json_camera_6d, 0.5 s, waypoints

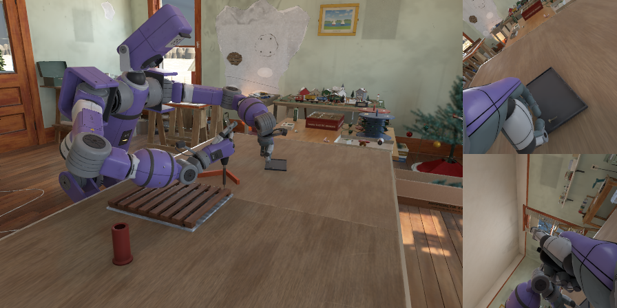R -14 -80 1128, 21 -61 77, 95 -5 -30, 0, tips 67 95 80, 21 35 77, 5 29 62, -11 27 57. L 162 41 1422, -4 97 23, -19 22 -96, 0, tips 18 -36 106, 18 -58 108, 6 -43 74, -10 -40 66. Base. Camera 1237, 2 -96 -29
{"right": {"position": [-0.014, -0.080, 1.128], "rotation": [-0.219, -0.794, -0.567, 0.953, -0.050, -0.298], "gripper": 0.000, "thumb": [0.067, 0.095, 0.080], "index": [0.021, 0.035, 0.077], "middle": [0.005, 0.029, 0.062], "ring": [-0.011, 0.027, 0.057]}, "left": {"position": [0.162, 0.041, 1.422], "rotation": [0.980, 0.079, -0.181, -0.194, 0.217, -0.957], "gripper": 0.000, "thumb": [0.018, -0.036, 0.106], "index": [0.018, -0.058, 0.108], "middle": [0.006, -0.043, 0.074], "ring": [-0.010, -0.040, 0.066]}, "base": [0.000, 0.000, 0.000]}

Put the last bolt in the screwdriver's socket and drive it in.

{"right": {"position": [-0.012, -0.077, 1.129], "rotation": [-0.217, -0.799, -0.561, 0.951, -0.043, -0.308], "gripper": 0.000, "thumb": [0.064, 0.096, 0.079], "index": [0.021, 0.034, 0.073], "middle": [0.005, 0.030, 0.060], "ring": [-0.011, 0.028, 0.056]}, "left": {"position": [0.179, 0.061, 1.426], "rotation": [0.980, 0.079, -0.181, -0.194, 0.217, -0.957], "gripper": 0.000, "thumb": [0.018, -0.036, 0.106], "index": [0.018, -0.058, 0.108], "middle": [0.006, -0.043, 0.074], "ring": [-0.010, -0.040, 0.066]}, "base": [0.000, 0.000, 0.000]}
